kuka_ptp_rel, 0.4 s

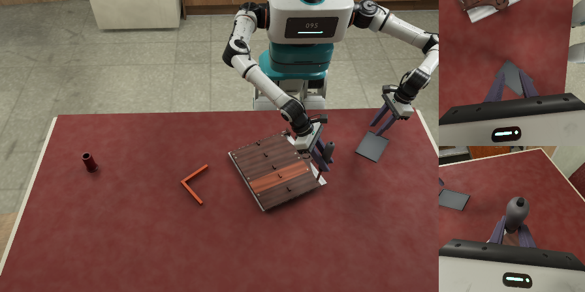R joints 99 16 -111 60 -54 41 151, 669 15 164, 32 56 -76, 87 -50 0, 31. L joints 74 59 -68 101 -87 88 -39, 472 254 128, 4 -26 -97, -98 -17 0, 40. Torso joints 311. Base. Camera 1405 -359 1235, -61 -1 -79, 0 100 -2

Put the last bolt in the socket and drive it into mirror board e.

R: PTP_REL {A1 -0.26, A2 -0.29, A3 0.02, A4 -0.39, A5 0.00, A6 -0.07, A7 -0.12}
R: GRIP(0.3)
